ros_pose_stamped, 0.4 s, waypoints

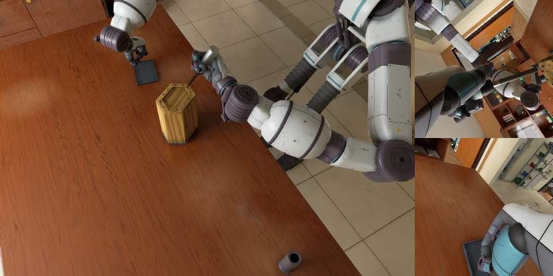R 743 -379 38, -1 -1 -100, -82 -57 2, 0, tips 24 50 133, 28 66 135, 9 55 83. L 686 25 354, 70 -71 8, 72 69 -8, 0, tips 85 -117 98, 31 -42 85, 7 -42 71. Base. Camera 962 710 1008, -26 -49 -83, -89 46 1
right_pose: {position: {x: 0.7430, y: -0.3794, z: 0.0376}, orientation: {x: 0.887, y: -0.462, z: -0.003, w: 0.008}}
right_gripper: {position: 0.0000}
right_thumb: {thumb_x: 0.0239, thumb_y: 0.0498, thumb_z: 0.1326}
right_index: {index_x: 0.0278, index_y: 0.0656, index_z: 0.1345}
right_middle: {middle_x: 0.0090, middle_y: 0.0549, middle_z: 0.0830}
left_pose: {position: {x: 0.6860, y: 0.0250, z: 0.3536}, orientation: {x: 0.237, y: 0.636, z: -0.313, w: 0.664}}
left_gripper: {position: 0.0000}
left_thumb: {thumb_x: 0.0852, thumb_y: -0.1170, thumb_z: 0.0975}
left_index: {index_x: 0.0311, index_y: -0.0417, index_z: 0.0855}
left_middle: {middle_x: 0.0073, middle_y: -0.0419, middle_z: 0.0710}
base: {forward: 0.0000, left: 0.0000, turn_left: 0.000}

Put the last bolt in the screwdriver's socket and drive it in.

right_pose: {position: {x: 0.7414, y: -0.3776, z: 0.0538}, orientation: {x: 0.870, y: -0.492, z: -0.014, w: -0.035}}
right_thumb: {thumb_x: 0.0242, thumb_y: 0.0519, thumb_z: 0.1316}
right_index: {index_x: 0.0286, index_y: 0.0627, index_z: 0.1333}
right_middle: {middle_x: 0.0090, middle_y: 0.0549, middle_z: 0.0824}
left_pose: {position: {x: 0.6911, y: 0.0118, z: 0.3696}, orientation: {x: 0.253, y: 0.647, z: -0.307, w: 0.650}}
left_thumb: {thumb_x: 0.0827, thumb_y: -0.1180, thumb_z: 0.0983}
left_index: {index_x: 0.0319, index_y: -0.0430, index_z: 0.0795}
left_middle: {middle_x: 0.0073, middle_y: -0.0452, middle_z: 0.0697}
base: {forward: -0.0001, left: 0.0000, turn_left: 0.000}
